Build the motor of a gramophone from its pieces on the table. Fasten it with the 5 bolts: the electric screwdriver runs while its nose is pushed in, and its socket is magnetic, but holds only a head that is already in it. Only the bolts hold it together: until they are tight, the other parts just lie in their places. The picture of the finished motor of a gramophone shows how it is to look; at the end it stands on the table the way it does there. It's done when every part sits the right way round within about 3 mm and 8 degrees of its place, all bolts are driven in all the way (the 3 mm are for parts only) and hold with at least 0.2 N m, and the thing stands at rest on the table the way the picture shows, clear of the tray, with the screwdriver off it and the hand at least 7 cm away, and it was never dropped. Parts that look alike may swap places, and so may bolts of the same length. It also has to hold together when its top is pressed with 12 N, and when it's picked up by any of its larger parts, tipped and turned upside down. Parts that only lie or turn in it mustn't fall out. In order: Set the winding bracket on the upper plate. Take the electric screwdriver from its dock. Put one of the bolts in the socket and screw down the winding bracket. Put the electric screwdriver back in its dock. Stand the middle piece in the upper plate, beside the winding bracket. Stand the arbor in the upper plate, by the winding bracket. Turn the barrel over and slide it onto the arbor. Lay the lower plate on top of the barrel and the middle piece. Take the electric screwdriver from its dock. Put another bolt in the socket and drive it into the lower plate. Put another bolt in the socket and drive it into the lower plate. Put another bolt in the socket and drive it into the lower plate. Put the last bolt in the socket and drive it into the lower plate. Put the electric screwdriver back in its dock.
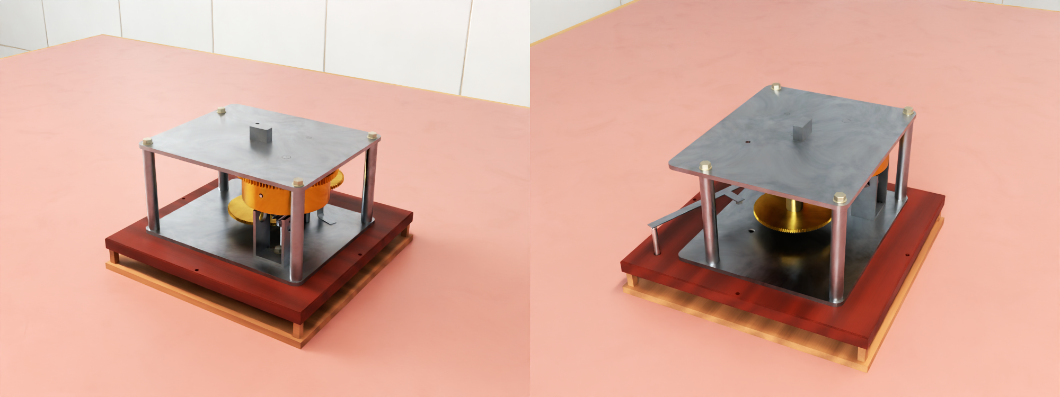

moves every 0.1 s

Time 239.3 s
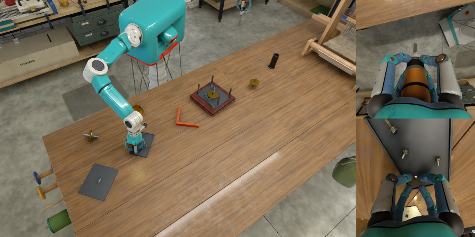C552 R446768404492599487523489403023t500482623i519500623m500518623r481500623e407679456 L618705656500600500461500408028t500521622i520500621m500479622r479500622e562661701

Li470501480m498531479r529501482
Li470501480m498531479r529501482
Li470501480m498531479r529501482
Li470501480m498531479r529501482
Li470501480m498531479r529501482
Li470501480m498531479r529501482
Li470501480m498531479r529501482
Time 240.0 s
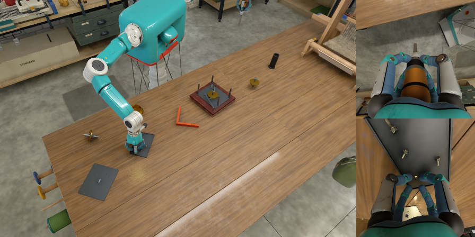C552 R446768404492599487523489403023t500482623i519500623m500518623r481500623e407679456 L618705656500600500461500408028t500521622i520500621m500479622r479500622e562661701

Li470501480m498531479r529501482
Li470501480m498531479r529501482
Li470501480m498531479r529501482
Li470501480m498531479r529501482
Li470501480m498531479r529501482
Li470501480m498531479r529501482
Li470501480m498531479r529501482
Li470501480m498531479r529501482
Li470501480m498531479r529501482
Li470501480m498531479r529501482
Li470501480m498531479r529501482
Li470501480m498531479r529501482
R499499500 Li470501480m498531479r529501482
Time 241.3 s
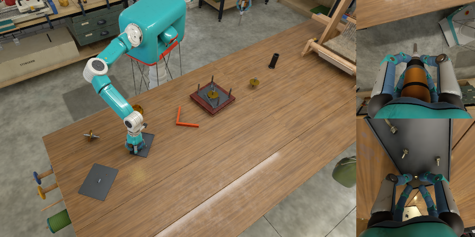C552 R446768404492599487523489403023t500482623i519500623m500518623r481500623e407679456 L618705656500600500461500408028t500521622i520500621m500479622r479500622e562661701

Li470501480m498531479r529501482
R500500500 Li470501480m498531479r529501482
Rt500505500i495500500m500495500r505500500 Li470501480m498531479r529501482
Li470501480m498531479r529501482
Rt500505500i495500500m500495500 Li470501480m498531479r529501482
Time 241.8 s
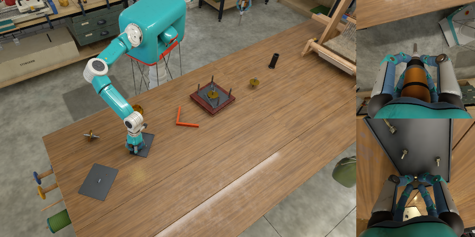C552 R447768404492599487523489403016t500486623i515500623m500515623r485500623e407679456 L618705656500600500461500408028t500521622i520500621m500479622r479500622e562661701

Rt500505500i495500500m500495500r505500500 Li470501480m498531479r529501482
Rt500505500i495500500m500495500r505500500 Li470501480m498531479r529501482
R499499500t500505500i494500500m500495500r505500500 Li470501480m498531479r529501482
Rt500505500i494500500m500494500r505500500 Li470501480m498531479r529501482
R499499500t500505500i494500500m500494500r505500500 Li470501480m498531479r529501482
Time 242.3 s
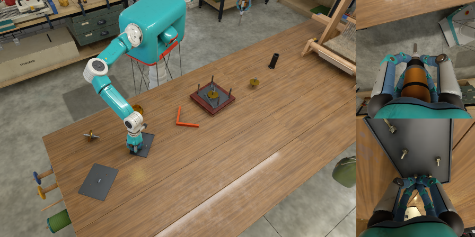C552 R446768404492599487523489403004t500492623i509500624m500509624r490500623e407679456 L618705656500600500461500408028t500521622i520500621m500479622r479500622e562661701

Rt500505500i494500500m500494500r506500500 Li470501480m498531479r529501482
R499500500i494500499r506500499 Li470501480m498531479r529501482
Rt500510494i484500491m500485491r515500491 Li470501480m499531479r529501482
Rt500519488i473500481m500473481r526500482 Li470501480m499531479r529501482
Rt500525481i465500469m500465469r534500470 Li470501480m499531479r529501482
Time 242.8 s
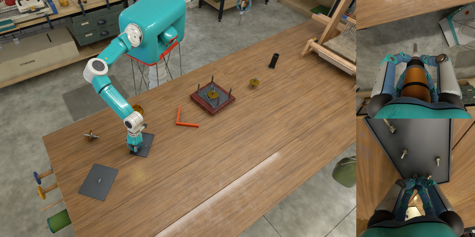C552 R447768404492599487523489403000t500495624i505500624m500506624r493500624e407679456 L618705656500600500461500408028t500521622i520500621m500479622r479500622e562661701

R499500500t500525481i465500469m500464469r535500470 Li470501480m499531479r529501482
Rm500465469r534500470 Li470501480m499531479r529501482
Li470501480m499531479r529501482
Li470501480m499531479r529501482
Li470501480m499531479r529501482
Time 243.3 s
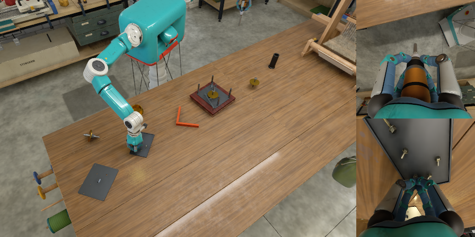C552 R446768404492599487523489403000t500496623i505500624m500505624r494500623e407679456 L618705656500600500461500408028t500521622i520500621m500479622r479500622e562661701

Li470501480m499531479r529501482
Li470501480m499531479r529501482
Li470501480m499531479r529501482
Li470501480m499531479r529501482
Li470501480m499531479r529501482
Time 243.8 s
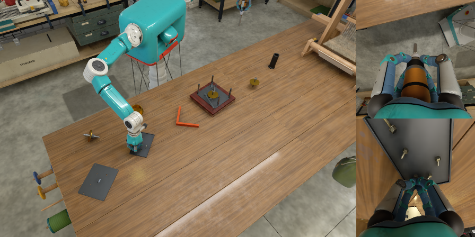C552 R446768404492599487523489403000t500496623i505500624m500505624r494500623e407679456 L618705656500600500461500408028t500521622i520500621m500479622r479500622e562661701

Re494510502 Li470501480m499531479r529501482
Li470501480m499531479r529501482e500501500
Li470501480m499531479r529501482
Li470501480m499531479r529501482
Li470501480m499531479r529501482
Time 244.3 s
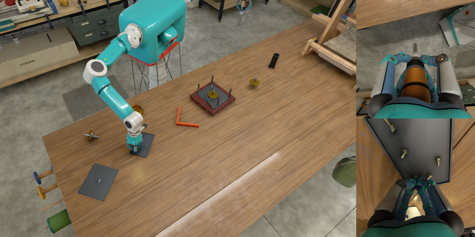C552 R446768404492599487523489403000t500496623i505500624m500505624r494500623e406681456 L618705656500600500461500408028t500521622i520500621m500479622r479500622e562661701

Li470501480m499531479r529501482
Li470501480m499531479r529501482
Li470501480m499531479r529501482
Li470501480m499531479r529501482
Li470501480m499531479r529501482
Li470501480m499531479r529501482
Li470501480m499531479r529501482
Li470501480m499531479r529501482
Li470501480m499531479r529501482
Li470501480m499531479r529501482
Li470501480m499531479r529501482
Li470501480m499531479r529501482
Li470501480m499531479r529501482
Li470501480m499531479r529501482
Li470501480m499531479r529501482
Li470501480m499531479r529501482
Li470501480m499531479r529501482
Li470501480m499531479r529502482
Li470501480m499531479r529502482
Li470501480m499531479r529502482
Li470501480m499531479r529502482
Li470501480m499531479r529502482
Li470501480m499531479r529502482
Li470501480m499531479r529502482
Li470501480m499531479r529502482
Li470501480m499531479r529502482
Li470501480m499531479r529502482
Li470501480m499531479r529502482
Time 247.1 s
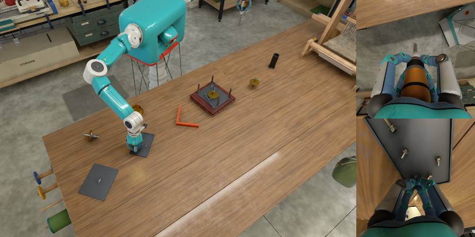C552 R446768404492599487523489403000t500496623i505500624m500505624r494500623e406681456 L618705656500600500461500408028t500521622i520500621m500479622r479500622e562661701

Li470501480m499531479r529502482
Li470501480m499531479r529502482
Li470501480m499531479r529502482
Li470501480m499531479r529502482
Li470501480m499531479r529502482
Li470501480m499531479r529502482
Li470501480m499531479r529502482
Li470501480m499531479r529502482
Li470501480m499531479r529502482
Li470501480m499531479r529502482
Li470501480m499531479r529502482
Li470501480m499531479r529502482
Li470501480m499531479r529502482
Li470502480m499531479r529502482
Li470502480m499531479r529502482
R500494500 L496497496499502500500i470502480m499531479r529502482
R501485500 L490498489499506501500i470502480m499531479r529502482
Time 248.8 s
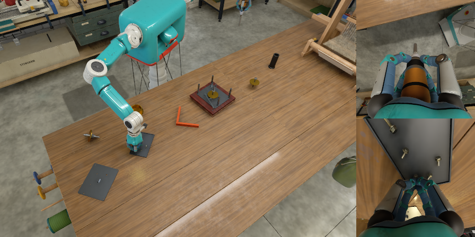C552 R446768404491599487523489403000t500496623i505500624m500505624r494500623e405681456 L618705656500600499460499408028t500521622i520500621m500479622r479500622e562661701

R505477507502500498500 L483498481498510501500i470502480m499531479r529502482
R510474520505500497500 L478499473496513502500i470502480m499531479r529502482
R514479531507500496500 L476499470495516502500i470502480m499531479r529502482
R518488539508500495500 L476499469495517502500i470502480m499531479r529502482
R520494543508500495500 L476498469495516501500i470502480m499531479r529502482
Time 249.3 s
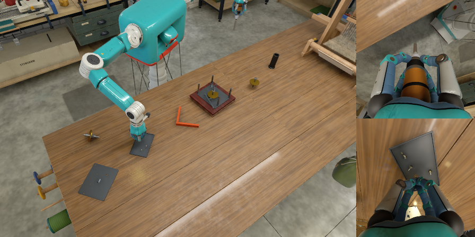C552 R453758417498600496523496403000t500496623i505500624m500505624r494500623e402673459 L606706641496600493438492422028t500521622i520500621m500479622r479500622e563662701

R521495545508500495500 L476498469495516501500i470502480m499531479r529502482
R522495545508500495500 L475499468495517501500i470502480m499531479r529502482
R523495545508500495500 L474499467494517501500i470502480m499531479r529502482
R523495544508500495500 L474498467494516500500i470502480m499531479r529502482
R523496544508500495500 L474498469494516500500i470502480m499531479r529502482
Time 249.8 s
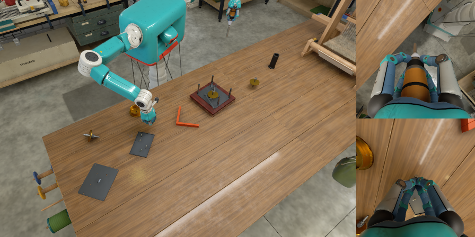C552 R465756440506599509523507403000t500496623i505500624m500505624r494500623e402671459 L594706625491599486419485444028t500521622i520500621m500479622r479500622e568664697

R523497545508500495500 L474500469494516500500i470502480m499531479r529502482e511502489
R524497546508500494500 L475502468494516500500i470502480m499531479r529502482
R524496546508500494500 L475501468494516500500i470502480m499531479r529502482
R523496548508499495500 L474500468493516499500i470502480m499531479r529502482
R522495548508499495500 L474499468493516498500i470502480m499531479r529502482
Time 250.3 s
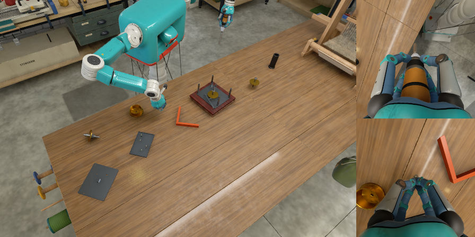C552 R480755468517595525525520405000t500496623i505500624m500505624r494500623e405675457 L578708605486596478405481477028t500521622i520500621m500479622r479500622e575667688

R521495547508500495500 L474499468493516499500i470502480m499531479r529502482
R522496544508500495500 L474500467493516499500i470502480m499531479r529502482
R522497539508500495500 L474500468493516498500i470502480m499531479r529502482e515506473
R518497531506500496500 L474500468492516497500i470502480m499531479r529502482
R511497522504500497500 L475500468492515497500i470502480m499531479r529502482
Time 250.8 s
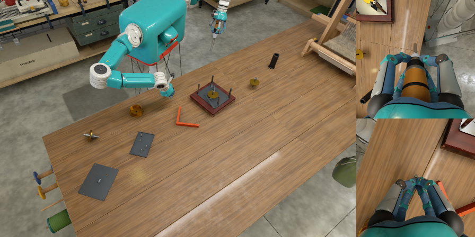C552 R493753490525589538527531409000t500496623i505500624m500505624r494500623e412685454 L563709587481594470402483510028t500521622i520500621m500479622r479500622e584672674

R506498513 L475500469493515497500i470502480m499531479r529502482
R502499505501500499500 L475500469493515497500i470502480m499531479r529502482
L475501467492515497500t500482491i470502480m499531479r529502482
L474501466491515497500i470502480m499531479r529502482e507508463
R499498500 L473502466492515496500i470502480m499531479r529502482
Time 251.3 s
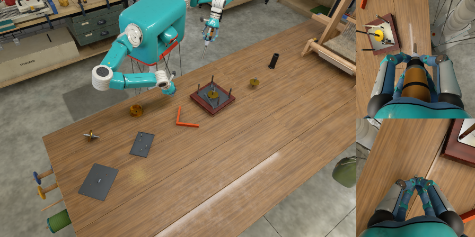C552 R494753494526588539528532409000t500496623i505500624m500505624r494500623e413687454 L551711571477590463407491537028t500521622i520500621m500479622r479500622e590677654

L473502466492515496500i470502480m499531479r529502482
L473502467491515496500t500481490i470502480m499531479r529502482
L473502468491514496500i470502480m499531479r529502482
L473502468491514495500i470502480m499531479r529502482
L472502468491514495500i470502480m499531479r529502482
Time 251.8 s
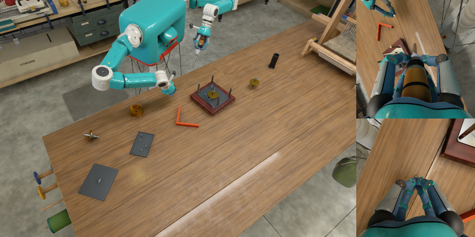C552 R494753494526588539528532409000t500496623i505500624m500505624r494500623e413687454 L534714550472585456423508564028t500521622i520500621m500480622r479500622e589682632

L473502468491514495500i470502480m499531479r529502482
L474502468491514495500i470502480m499531479r529502482e490503465
L474501467490514494500i470502480m499531479r529502482
L474500466490513494500i470502480m499531479r529502482
L476503468491512494500i470502480m499531479r529502482
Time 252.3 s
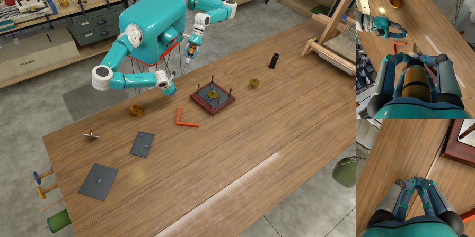C552 R494753494526588539528532409000t500496623i505500624m500505624r494500623e413687454 L519716531468580449444527578028t500521622i520500621m500480622r479500622e583685612

L479507470492511495500i470502480m499531479r529502482
L484510477495507497500i470502480m499531479r529502482
L488510486i470502480m499531479r529502482
L493507493i470502480m499531479r529502482
L497501498499500500500i470502480m499531479r529502482
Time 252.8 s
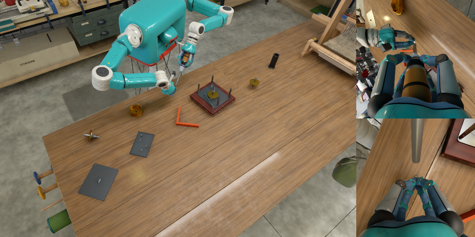C552 R494753494526588539528532410000t500496623i505500624m500505624r494500623e413687454 L511722520466577447455536581027t500521622i520500621m500480622r479500622e577688602

Li470502480m499531479r529502482
Li470502480m499531479r529502482
Li470502480m499531479r529502482
Li470502480m499531479r529502482
Li470502480m499531479r529502482
Li470502480m499531479r529502482
Li470502480m499531479r529502482
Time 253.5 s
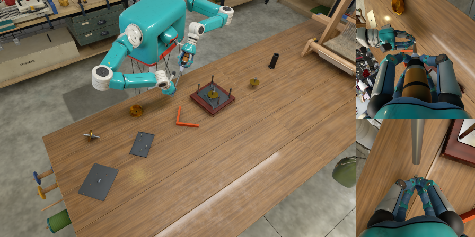C552 R494753494526588539528532410000t500496623i505500624m500505624r494500623e413687454 L511722520466577446455537581027t500521622i520500621m500480622r479500622e577689602

Li470502480m499531479r529502482
Li470502480m499531479r529502482
Li470502480m499531479r529502482
Li470502480m499531479r529502482
Li470502480m499531479r529502482
Li470502481m499531480r529502482
Li470502481m499531480r529502482
Li470502481m499531480r529502482
Li470502480m499531479r529502482
Li470502481m499531480r529502482
Li470502481m499531480r529502482
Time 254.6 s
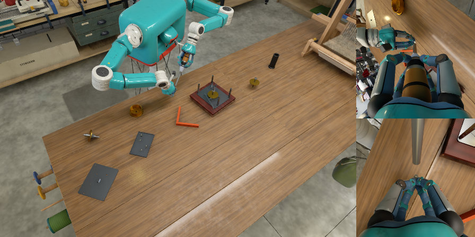C552 R494753494526588539528532410000t500496623i505500624m500505624r494500623e413687454 L511722520466577446455537581028t500521622i520500621m500480622r479500622e577689602

Li470502481m499531480r529502482
Li470502481m499531480r529502482
Li470502481m499531480r529502482
Li470502481m499531480r529502482
Li470502481m499531480r529502482
Li470502481m499531480r529502482
Li470502481m499531480r529503482
Li470502481m499531480r529503482
Li470502481m499531480r529503482
Li470502481m499531480r529503482
Li470502481m499531480r529503482
Li470502481m499531480r529503482
Li470502481m499531480r529503482
Li470502481m499531480r529503482
Li470502481m499531480r529503482
Li470502481m499531480r529503482
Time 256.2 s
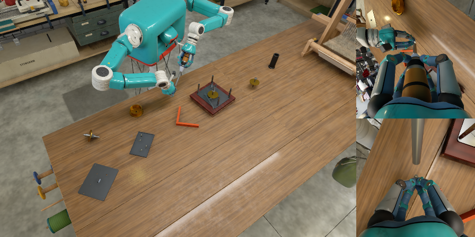C552 R494753494526588539528532410000t500496623i505500624m500505624r494500623e413687454 L511722520466577446455537581028t500521622i520500621m500480622r479500622e577689602

Li470503481m499530480r529503482
Li470503481m499530480r529503482
Li470503481m499530480r529503482
Li470503481m499530480r529503482
Li470503481m499530480r529503482
Li470503481m499530480r529503482
Li470503481m499530480r529503482
Li470503481m499530480r529503482
Li470503481m499530480r530503482
Li470503481m499530480r530503482
Li470503480m499530480r530503481
Li470503480m499530480r530503481
Li470503480m499530480r530503481
Li470503480m499530480r530503481
Li470503480m499530480r530503481
Li470503480m499530480r530503481
Li470503480m499530480r530503481
Lt500480489i470503480m499530480r530503481
Li470503480m499530480r530503481
Li470503480m499530480r530503481
Li470503480m499530480r530503481
Li470503480m499530480r530503481
Li470503480m499530480r530503481
Li470503480m499530480r530503481
Li470503480m499530480r530503481
Li470503480m498530480r530503481
Li470503480m498530480r530503481
Li470503480m498530480r530503481
Li470503481m498530480r530503481
Li470503481m498530481r530503481
Li470503481m498530481r530503481
Li470503481m498530481r530503481
Li470503481m498530481r530503481
Li470503481m498530481r530503481
Li470503481m498530481r530503481
Li470503481m498530481r530503481
Li470503481m498530481r530503481
Li470503481m498530481r530503481
Li471503481m498530481r530503481
Li471503481m498530481r530503481
Li471503481m498530481r530503481
Li471503481m498530481r530503481
Li471503481m498530481r530503481
Li471503481m498530481r530503481
Li471503481m498530481r530503481
Li471503481m498530481r530503481
Li471503481m498530481r530503481
Li471503481m498530481r530503481
Li471503481m498530481r530503481
Li471503481m498530481r530503481
Li471503481m498530481r530503481
L499499499i471503481m498530481r530503481
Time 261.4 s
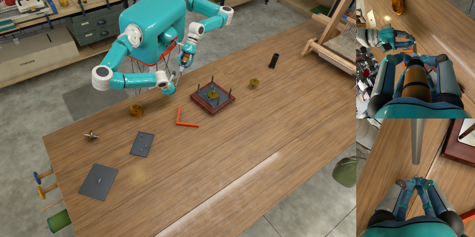C552 R494753494526588539528532410000t500496623i505500624m500505624r494500623e413687454 L511722520466577446455537581027t500521622i520500621m500480622r479500622e577689602

L497503495502501500500i471503481m498530481r530503481
L496506492503501500500i471503481m498530481r530503481
L496508490502501500500i471503481m498530481r530503481
L496508491501501500500i471503481m498530481r530503481
L497505495501501500500i471503481m498530481r530503481
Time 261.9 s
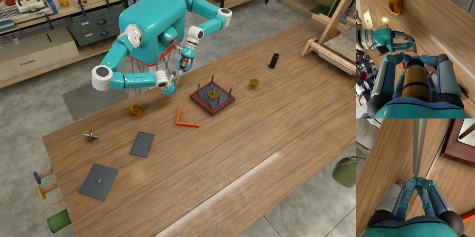C552 R494753494526588539528532410000t500496623i505500624m500505624r494500623e413687454 L510726516465579449456534583027t500521622i520500621m500480622r479500622e574690598

R499497500 L498502498i471503481m498530481r530503481
Li471503481m498530481r530503481
L499498500i471503481m498530481r530503481
Li471503481m498530481r530503481
Li471503481m498530481r530503481
Li471503481m498530481r530503481
Li471503481m498530481r530503481
Li471503481m498530481r530503481
Li471503481m498530481r530503481
Li471503481m498530481r530503481
L499497501i471503481m498530481r530503481
L499496500i471503481m498530481r530503481
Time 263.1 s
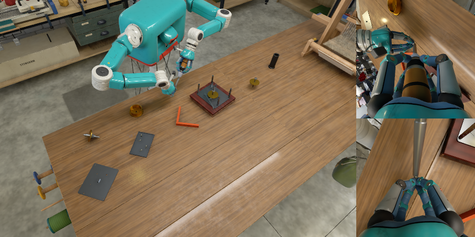C552 R494753494526588539528532410000t500496623i505500624m500505624r494500623e413687454 L509727515465579450456533584027t500521622i520500621m500480622r479500622e573691597

L499497500i471503481m498530481r530503480
L499499499i471503481m498530481r530503480
L499500499501497502500i471503482m498530482r530503481
L500499500504491506500i471503482m498530482r530503481
L500499501506487509500i471503482m498530482r530503481
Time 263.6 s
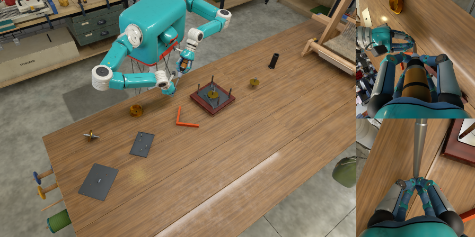C552 R494753494526588539528532409000t500496623i505500624m500505624r494500623e413687454 L509728514465579450452531582027t500521622i520500621m500480622r479500622e573692597

L499498501507486509500i471503481m498530481r530503481
L498497501507486509500i471503481m498530481r530503481
L497497500507486509500i471503481m498530481r530503481
R500498501 L498497499506486509500i471503482m498530482r530503481
L500497498506486510500i471503482m498530482r530503481
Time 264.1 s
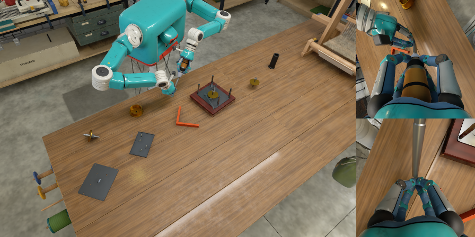C552 R494753494526588539528532409000t500496623i505500624m500505624r494500623e413687454 L508727514464579451426508567027t500520622i520500621m500479622r479500622e572693596

L501497499507486510500i471503481m498530481r530503481
L501498500507486509500i471503481m498530481r530503481
L500498500507484510500i471503481m498530481r530503481
L498499501509479514500i471503482m498530481r530503481
L498499501511476516500i471503482m498530481r530503481
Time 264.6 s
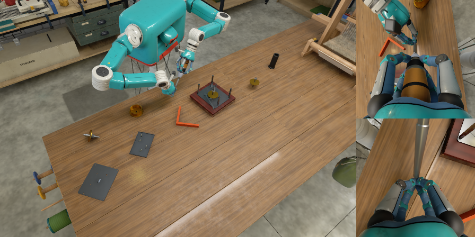C552 R494753494526588539528532409000t500496623i505500624m500505624r494500623e413687454 L509727514463579451410482540027t500520622i520500621m500479622r479500622e572696596

L498498501511476516500i471503481m498530481r530503481
L499498500511476516500i471503481m498530481r530503481
L499499500512476517500i471503482m498530481r530503481
L499500501512475517500i471503482m498530481r530503481
L499499501511475516500i471503482m498530481r530503481
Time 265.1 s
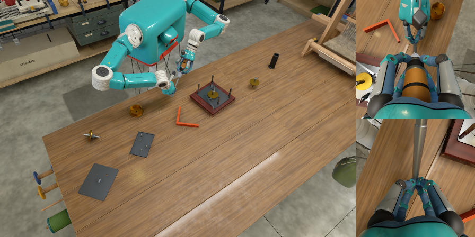C552 R494753494526588539528532409000t500496623i505500624m500505624r494500623e413687454 L509728514461578451414450489027t500520622i520500621m500479622r479500622e571701597

L499498500511476516500i471503482m498530481r530503481
L499498500512476517500i471503482m498530481r530503481
L500499500512475517500i471503482m498530481r530503481
L500498500511475516500i471503482m498530481r530503481
L499498501509482512500i471503482m498530481r530503481e496510501
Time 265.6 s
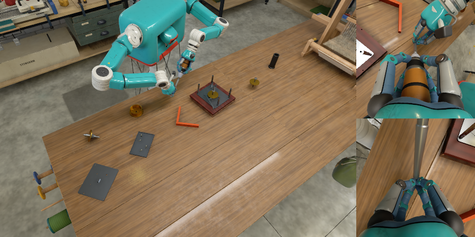C552 R494753494526588539528532409000t500496623i505500624m500505624r494500623e413687454 L509727513460577450449436442027t500520622i520500621m500479622r479500622e570705598

L498498501504492506500i471503482m498530481r530503481
Li471503482m498530481r530503481
L499498500500500500500i471503482m498530481r530503481
Li471503482m498530481r530503481
Li471503482m498530481r530503481
Li471503482m498530481r530503481
Li471503482m498530481r530503481
Li471503482m498530481r530503481
Li471503482m498530481r530503481
